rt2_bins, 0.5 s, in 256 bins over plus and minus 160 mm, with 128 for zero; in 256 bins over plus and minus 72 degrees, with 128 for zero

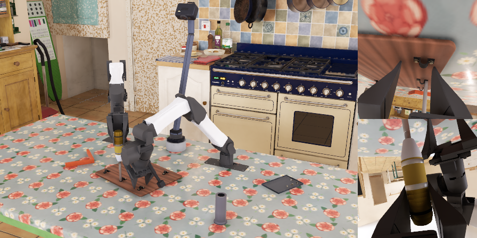R 445 -14 944, 70 52 -49, -60 80 0, 36. L 451 91 784, -25 -46 -85, 90 -45 -2, 56. Camera 1764 1012 1600, -83 -47 -32, -49 87 -1

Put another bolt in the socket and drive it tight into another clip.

0 132 131 155 130 126 128 166 128 128 128 128 128 128 65
